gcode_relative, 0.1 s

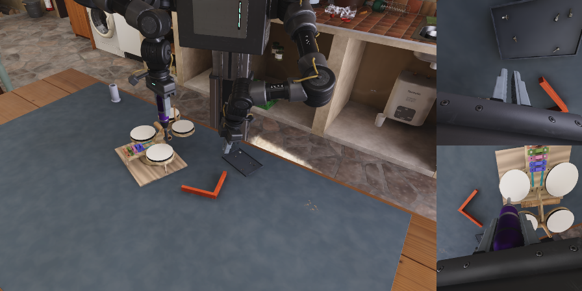R 488 -103 267, 0 0 -100, -55 -84 0, 34. L 395 98 66, -1 -20 -98, 84 53 -11, 10. Camera 1305 314 823, -76 -20 -62, -26 96 0

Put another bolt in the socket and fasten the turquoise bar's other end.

T1 G91 G1 X0.0 Y0.0 Z0.0 A0.0 B0.0 C0.0 S24.9
T2 G91 G1 X-4.9 Y6.4 Z-1.2 A2.5 B0.2 C8.3 S10.3
